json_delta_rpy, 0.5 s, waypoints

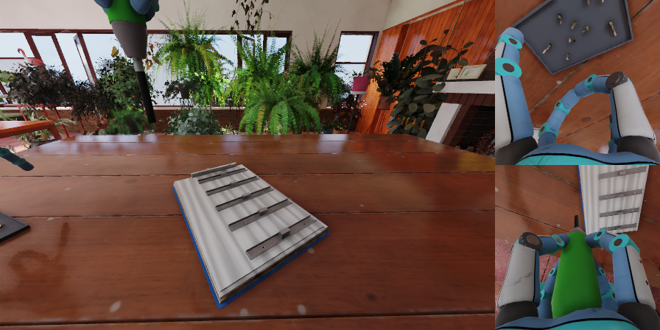R 424 -11 323, 1 -1 -100, -71 -70 0, 27, tips 0 -21 122, 20 0 122, 0 20 122, -21 0 122. L 577 300 83, 0 -13 -99, 44 89 -11, 0, tips 0 5 111, 75 0 121, 0 -5 111, -75 0 122. Base. Head -24 25. Camera 162 -37 241, 83 -36 -42, -40 -92 0

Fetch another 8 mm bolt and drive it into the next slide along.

{"right": {"position": {"x": -0.2, "y": 0.1, "z": 1.0}, "grip": 0.10, "thumb": {"thumb_x": 0.0, "thumb_y": 29.0, "thumb_z": -19.9}, "index": {"index_x": -40.0, "index_y": 6.0, "index_z": -34.0}, "middle": {"middle_x": 2.0, "middle_y": -42.0, "middle_z": -36.0}, "ring": {"ring_x": 38.0, "ring_y": 7.0, "ring_z": -29.0}}, "left": {"position": {"x": -40.2, "y": -67.9, "z": 18.5}, "rotation": {"roll": -20.8, "pitch": -10.2, "yaw": -18.7}, "thumb": {"thumb_x": 0.0, "thumb_y": -6.9, "thumb_z": -5.2}, "index": {"index_x": 0.5, "index_y": 0.0, "index_z": -0.2}, "middle": {"middle_x": 0.0, "middle_y": 11.1, "middle_z": -9.1}, "ring": {"ring_x": -0.6, "ring_y": 0.0, "ring_z": -0.5}}, "base": {"forward": 0.1, "left": 0.0, "turn_left": 0.0}, "head": {"pan": -0.2, "tilt": 0.0}}
